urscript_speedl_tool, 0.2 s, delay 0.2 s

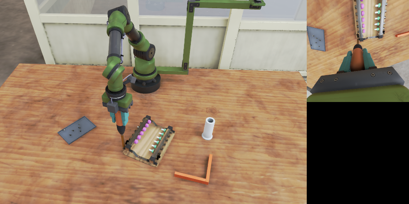R -126 676 641, 0 100 1, 93 0 -36, 32. Camera 884, 0 68 74, 100 0 0

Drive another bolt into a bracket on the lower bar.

speedl(in_tool([0.001, -0.001, -0.058, -0.02, -0.03, 0.00]), a=5)
rq_move(213)
